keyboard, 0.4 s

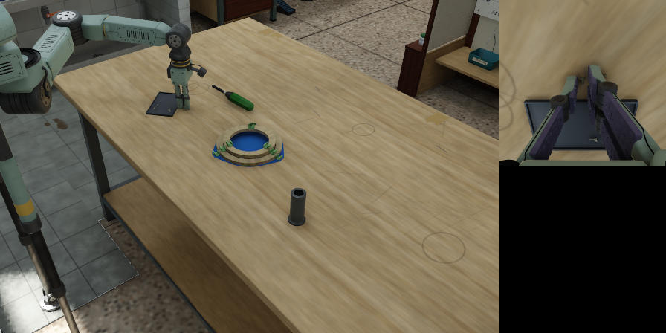R -228 909 1505, 0 100 0, -18 0 -98, 12. Base. Camera 927, 0 62 78, 100 0 0

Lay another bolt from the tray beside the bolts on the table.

> a10 r13 w4 e7
